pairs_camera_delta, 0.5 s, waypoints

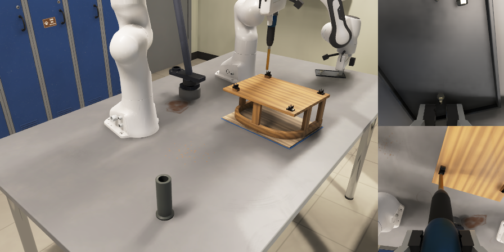R 319 -403 1296, 2 89 46, -50 41 -76, 34. L 806 -286 1788, 1 88 48, 55 -40 73, 10. Camera 620, 0 -88 -47

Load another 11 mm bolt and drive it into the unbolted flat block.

R: position x=-1 y=+3 z=+1 rotation rx=+0.0 ry=+0.0 rz=+0.1 grip=-34 | L: position x=+0 y=+5 z=+3 rotation rx=+0.0 ry=-0.4 rz=-0.3
